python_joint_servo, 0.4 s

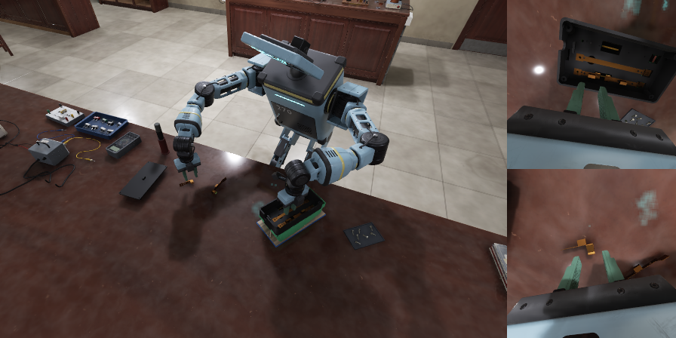R joints 119 23 -109 55 -79 75 -36, 656 -230 58, 0 0 -100, -92 40 0, 40. L joints 128 42 -101 78 -81 87 -73, 599 294 172, 0 -1 -100, -95 32 0, 26. Torso joints 382. Base. Camera 1166 532 1009, -56 -41 -72, -61 79 1
right.servo_j([2.069, 0.405, -1.897, 0.965, -1.382, 1.303, -0.628])
right.gripper.move(0.040)
left.servo_j([2.240, 0.727, -1.760, 1.369, -1.421, 1.516, -1.269])
left.gripper.move(0.026)
torso.move(0.382)
base.move(0.000, 0.000, 0.000)

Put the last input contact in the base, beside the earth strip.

right.servo_j([2.070, 0.406, -1.897, 0.967, -1.384, 1.300, -0.626])
right.gripper.move(0.036)
left.servo_j([2.241, 0.727, -1.760, 1.370, -1.421, 1.517, -1.269])
